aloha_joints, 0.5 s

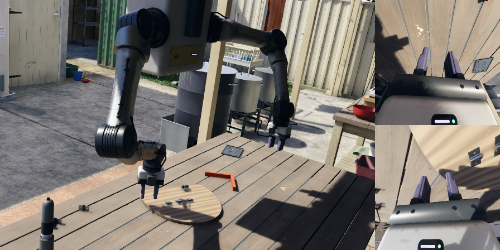R joints 22 35 -110 111 10 -72 -26, 87 -131 60, 1 0 -100, 77 64 0, 36. L joints 83 68 -139 103 -111 38 -54, 348 451 189, 0 -1 -100, -98 18 0, 36. Torso joints 569. Base. Camera 884 -1315 801, -47 83 -30, 84 53 13
[1.456, 1.182, -2.423, 1.800, -1.943, 0.663, -0.934, 0.38, 0.386, 0.609, -1.925, 1.944, 0.176, -1.260, -0.458, 0.39, 0.569, 0.000, 0.000, 0.000]

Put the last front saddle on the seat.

[1.454, 1.181, -2.423, 1.798, -1.944, 0.662, -0.933, 0.38, 0.246, 0.890, -1.918, 1.995, -0.034, -1.083, -0.207, 0.39, 0.570, 0.000, 0.000, 0.000]
